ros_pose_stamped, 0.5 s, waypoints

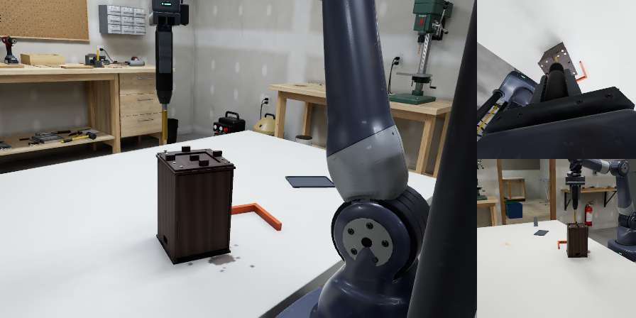R 508 42 384, -1 0 -100, 85 -52 -1, 33. Base. Camera -120 509 436, 64 -71 -29, -73 -68 6
pose: {position: {x: 0.5081, y: 0.0421, z: 0.3836}, orientation: {x: -0.872, y: -0.489, z: 0.006, w: 0.002}}
gripper: {position: 0.0332}
base: {forward: 0.0000, left: 0.0000, turn_left: 0.000}

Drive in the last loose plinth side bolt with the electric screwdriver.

pose: {position: {x: 0.5150, y: 0.0411, z: 0.3774}, orientation: {x: -0.874, y: -0.486, z: 0.000, w: -0.002}}
gripper: {position: 0.0000}
base: {forward: 0.0000, left: 0.0001, turn_left: 0.000}
